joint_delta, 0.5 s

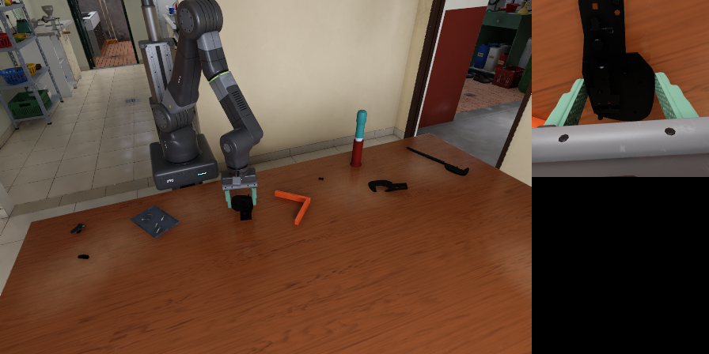R joints -29 42 102 1 36 41, 463 146 48, -1 0 -100, -23 -97 0, 73. Torso joints 420. Base. Camera 1302 -40 703, -80 26 -55, 34 94 -4

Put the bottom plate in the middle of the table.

R500508445492548299491 B500500500
